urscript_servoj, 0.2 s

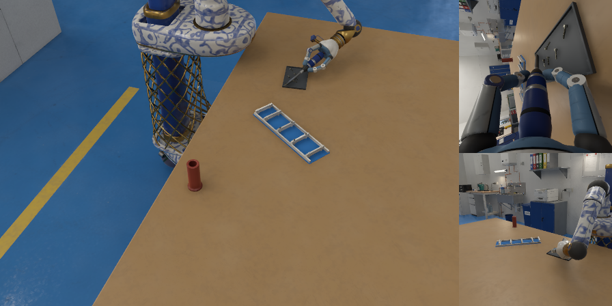R joints -22 79 -10 60 -27 98 -4, 478 -23 54, -54 -75 -39, 54 4 -84, 21, tips 0 -18 145, 18 11 145, -13 8 145. Torso joints 543. Base. Camera 678 -1537 1056, -24 67 -71, 94 33 -1
servoj([-0.3796, 1.3866, -0.1739, 1.0436, -0.4707, 1.7129, -0.0686])
rq_move(218)
set_thumb([0.000, -0.018, 0.145])
set_index([0.018, 0.011, 0.145])
set_middle([-0.013, 0.008, 0.145])
set_torso([0.543])
set_base([0.000, 0.000, 0.0000])

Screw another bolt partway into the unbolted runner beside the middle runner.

servoj([-0.3963, 1.3910, -0.2128, 1.0424, -0.4385, 1.7079, 0.0836])
rq_move(223)
set_thumb([-0.001, 0.011, 0.127])
set_index([-0.015, -0.011, 0.118])
set_middle([0.018, -0.011, 0.119])
set_base([0.000, 0.000, 0.0002])
